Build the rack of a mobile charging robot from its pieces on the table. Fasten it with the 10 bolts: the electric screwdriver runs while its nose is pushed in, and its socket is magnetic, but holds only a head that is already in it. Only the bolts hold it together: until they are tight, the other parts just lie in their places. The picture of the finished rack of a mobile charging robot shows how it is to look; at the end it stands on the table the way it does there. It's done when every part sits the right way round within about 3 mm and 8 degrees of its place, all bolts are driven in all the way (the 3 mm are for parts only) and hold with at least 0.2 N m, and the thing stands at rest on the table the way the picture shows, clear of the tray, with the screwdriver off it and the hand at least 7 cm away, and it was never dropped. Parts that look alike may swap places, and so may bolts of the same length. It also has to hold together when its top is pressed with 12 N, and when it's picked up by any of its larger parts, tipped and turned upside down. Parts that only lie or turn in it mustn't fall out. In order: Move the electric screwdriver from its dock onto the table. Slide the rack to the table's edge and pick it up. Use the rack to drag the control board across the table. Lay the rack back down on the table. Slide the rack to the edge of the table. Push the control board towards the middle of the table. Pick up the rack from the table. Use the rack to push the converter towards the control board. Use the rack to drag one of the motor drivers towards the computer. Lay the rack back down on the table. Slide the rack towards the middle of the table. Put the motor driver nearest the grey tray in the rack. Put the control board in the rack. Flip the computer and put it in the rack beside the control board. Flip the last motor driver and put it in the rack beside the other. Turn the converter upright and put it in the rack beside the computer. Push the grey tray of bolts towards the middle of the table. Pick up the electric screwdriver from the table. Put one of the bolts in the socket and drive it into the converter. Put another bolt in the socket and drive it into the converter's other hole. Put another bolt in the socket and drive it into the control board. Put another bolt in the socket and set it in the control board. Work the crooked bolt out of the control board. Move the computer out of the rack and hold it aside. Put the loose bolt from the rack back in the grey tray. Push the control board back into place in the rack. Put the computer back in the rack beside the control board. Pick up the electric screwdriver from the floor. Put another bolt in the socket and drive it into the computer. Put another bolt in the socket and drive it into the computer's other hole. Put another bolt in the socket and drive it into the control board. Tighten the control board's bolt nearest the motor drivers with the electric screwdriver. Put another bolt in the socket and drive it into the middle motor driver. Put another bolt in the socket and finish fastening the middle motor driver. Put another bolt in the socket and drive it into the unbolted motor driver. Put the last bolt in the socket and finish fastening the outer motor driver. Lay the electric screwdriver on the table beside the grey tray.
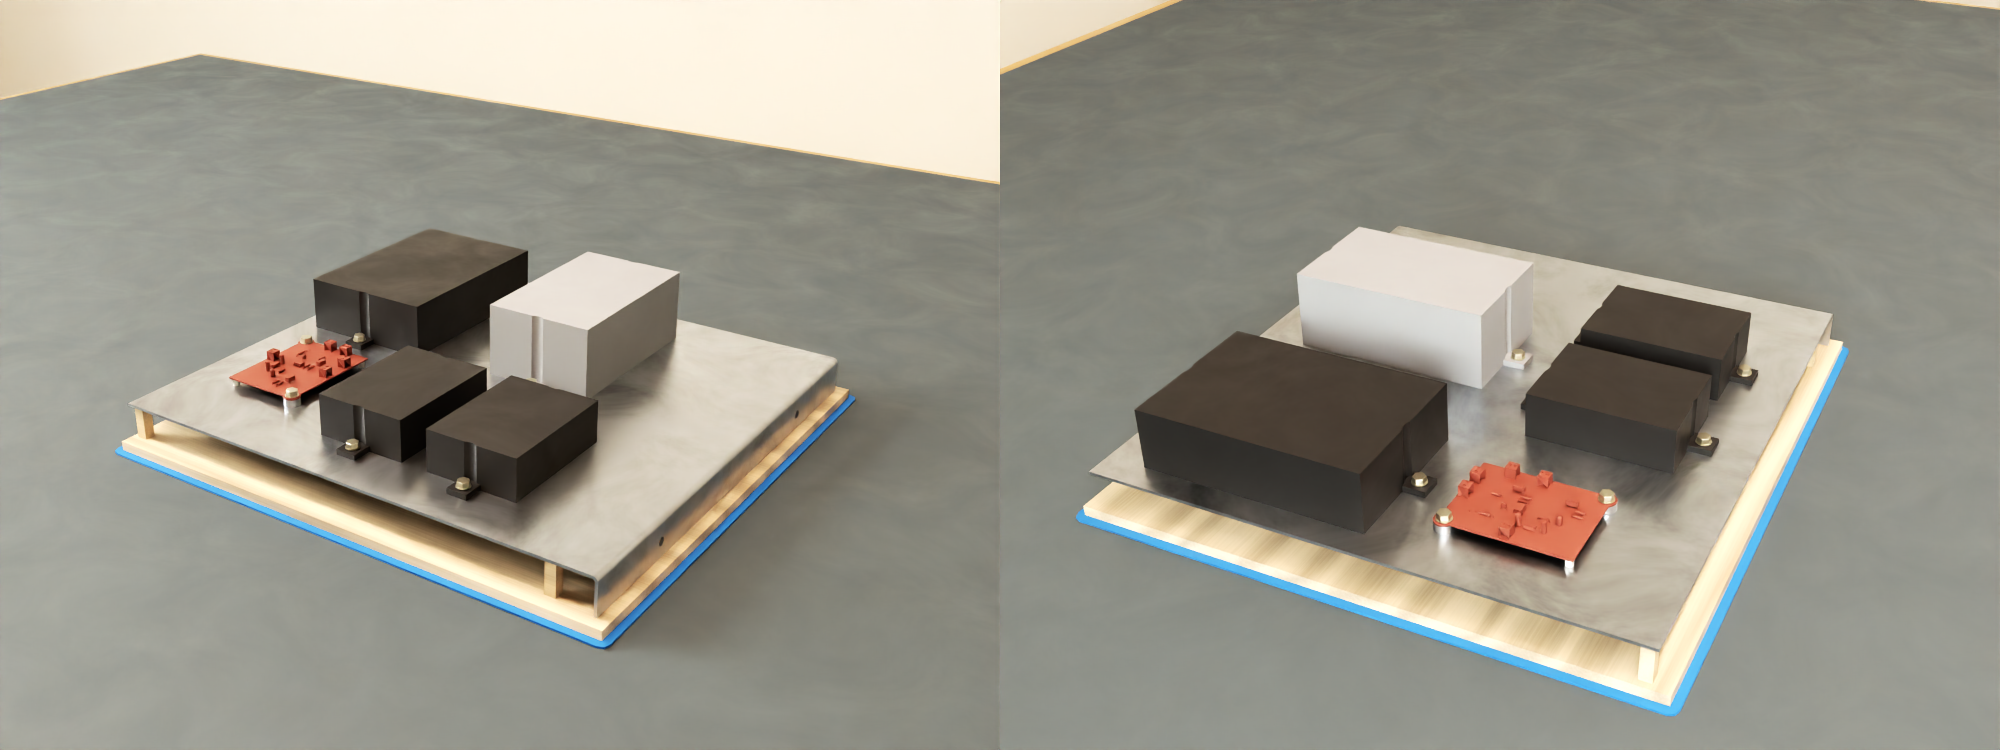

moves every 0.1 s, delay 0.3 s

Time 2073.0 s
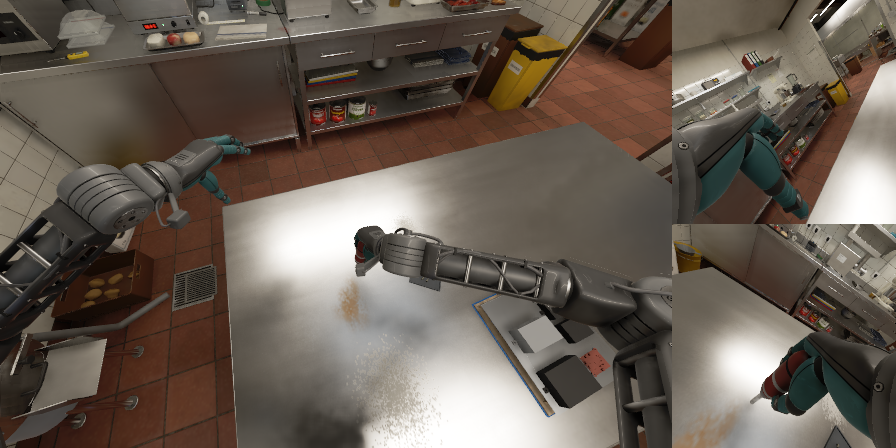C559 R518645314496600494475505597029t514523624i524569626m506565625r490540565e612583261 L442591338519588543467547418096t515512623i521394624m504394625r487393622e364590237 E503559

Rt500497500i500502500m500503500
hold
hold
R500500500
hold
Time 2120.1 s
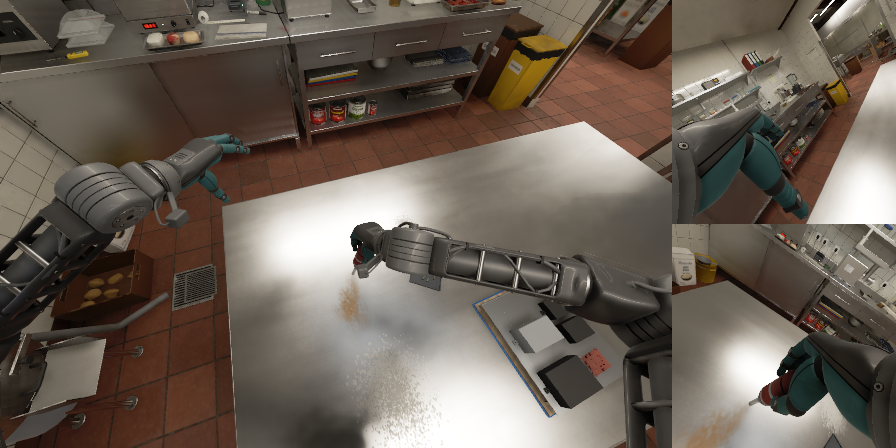C559 R515635310495600494467504594031t515522624i523566625m506569626r490541562e613579261 L442590338519588543467547418096t515512623i521394624m504394625r487393622e364590238 E503559

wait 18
R500501499499500501500
R501501499498500503500
R501501499498500505500
R502500500498500506500
R501500500498500506500m500498499
R501501500498500505500
R500502500
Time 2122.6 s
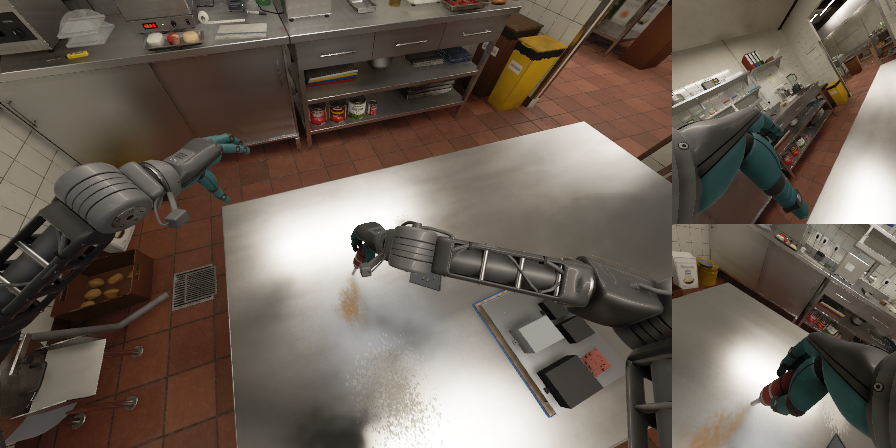C559 R515635310491599492467505594031t515521625i523566625m506569625r490541563e614579260 L442590338519588543467547418096t515512623i521394624m504394625r487393622e364590237 E503559

R500504500499500502500
R500505500m500499500
R500506499500500500500
R500506499t500503499
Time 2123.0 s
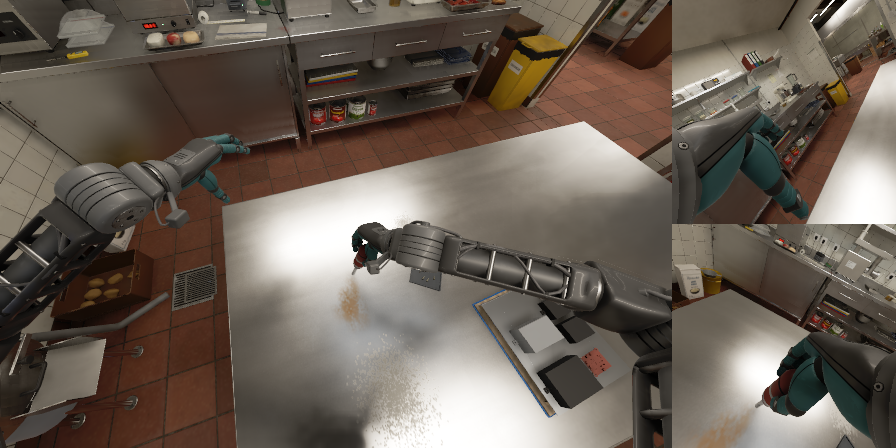C559 R516635310485598489467505594031t515521625i523566625m506568625r490541564e616580258 L442590338519588543467547418096t515512623i521394624m504394625r487393622e364590238 E503559

R499506499
R499506500
R499506500t500502500
R500505499
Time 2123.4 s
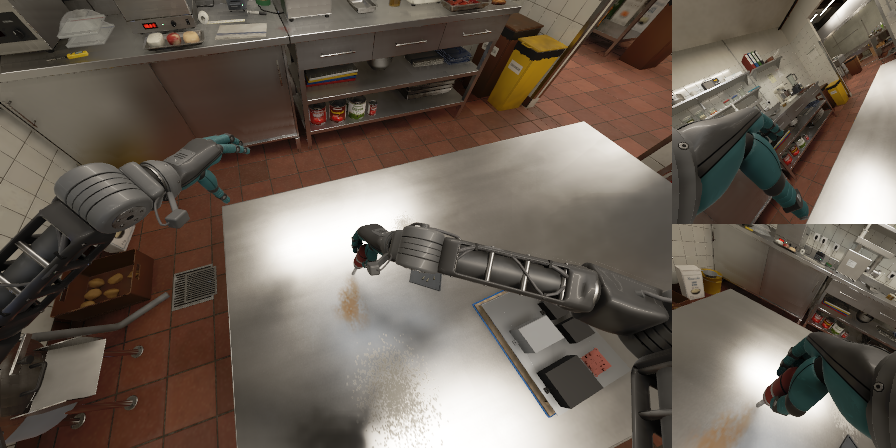C559 R516637310484598489466505594031t515521624i523566625m506568625r490541564e616581257 L442590338519588543467547418096t515512623i521394624m504394625r487393622e364590238 E503559

R500503499
hold
hold
hold
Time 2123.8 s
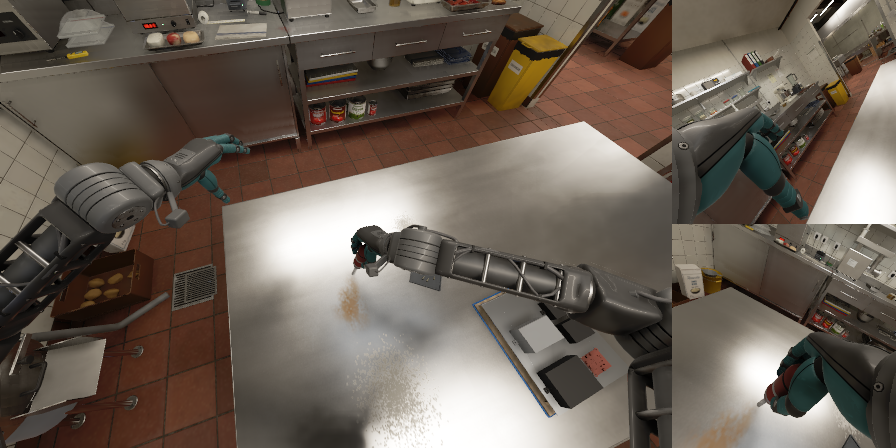C559 R515639310484598489466505594031t515521624i523566625m506568625r490541564e616582258 L442590338519588543467547418096t515512623i521394624m504394625r487393622e364590238 E503559

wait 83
R500501500
R499502500501500498500
R499503500501500496500
R498504499501500495500
R499504500502500495500
R499504499502500495500
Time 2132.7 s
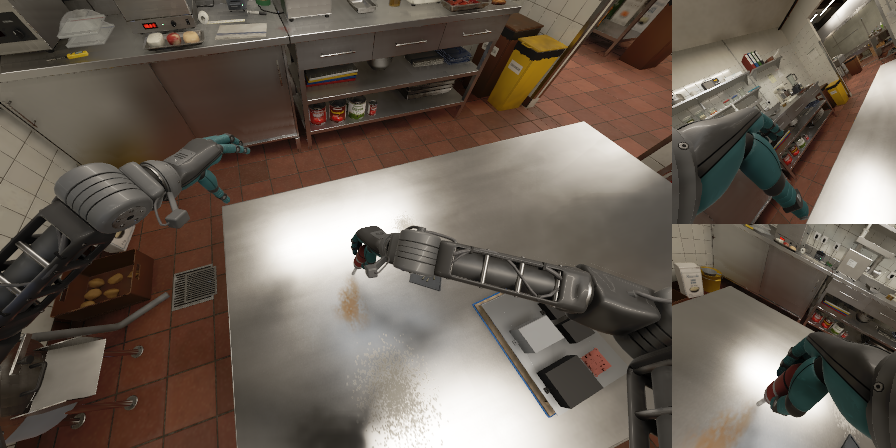C559 R515640310486599490467505594031t515521624i523566625m506568625r490541564e616582258 L442590338519588543467547418096t515512623i521394624m504394625r487393622e364590238 E503559

R499503499502500496500
R499504499501500497500
R499505500501500497500
R499506500
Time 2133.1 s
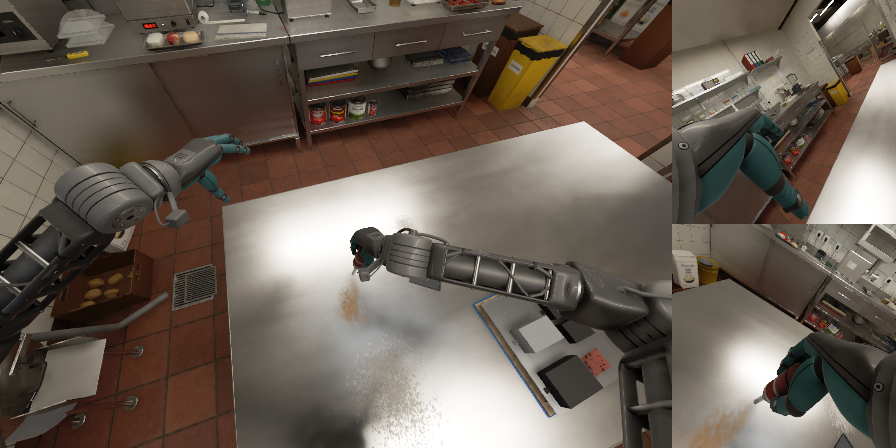C559 R515641310493599492467505594031t515521624i523566625m506568625r490541564e614582260 L442590338519588543467547418096t515512623i521394624m504394625r487393622e364590238 E503559

R499506499
R500504499m500500501
hold
hold
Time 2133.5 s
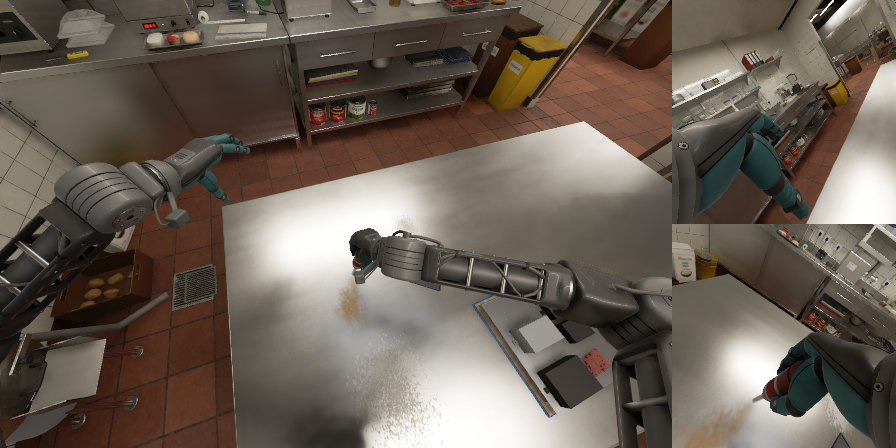C559 R515643310496600493467505594031t515521624i523567625m506568625r490541564e612583261 L442590338519588543467547418096t515512623i521394624m504394625r487393622e364590238 E503559

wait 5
R500502499m500499499
R500503499
hold
R500503500
R500504500
